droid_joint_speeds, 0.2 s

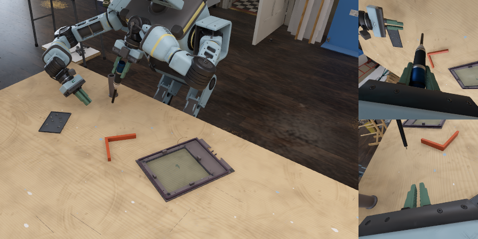R joints 90 46 -68 97 113 -66 115, 496 -119 69, -15 74 -66, 98 20 0, 9. L joints 123 29 -68 123 77 -98 106, 461 59 267, 43 -19 -88, -21 93 -30, 30. Torso joints 355. Base. Camera 1368 994 989, -66 -46 -59, -59 81 4

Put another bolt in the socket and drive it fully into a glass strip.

[0.68, -0.42, -0.44, -0.82, -0.54, -0.77, -0.24, 0.91, -0.18, 0.76, 0.16, 0.34, 0.22, 0.11, -0.95, 1.00, 0.013, 0.000, 0.000, 0.00]
